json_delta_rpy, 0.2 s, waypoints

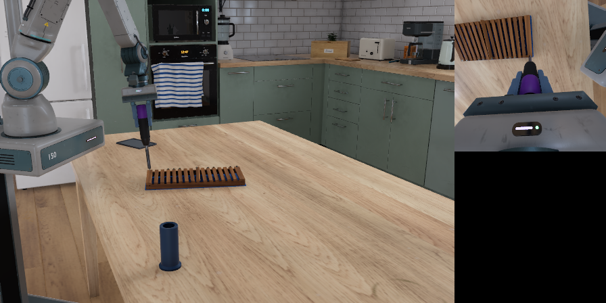R 292 254 182, 11 -5 -99, -91 -40 -8, 31. Base. Camera 991 -1156 513, -27 93 -27, 96 28 0

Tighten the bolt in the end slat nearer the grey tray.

{"arm": {"position": {"x": 19.0, "y": -7.9, "z": 1.6}, "rotation": {"roll": 2.9, "pitch": 6.4, "yaw": 0.1}, "grip": 0.20}, "base": {"forward": -0.1, "left": 0.0, "turn_left": 0.0}}
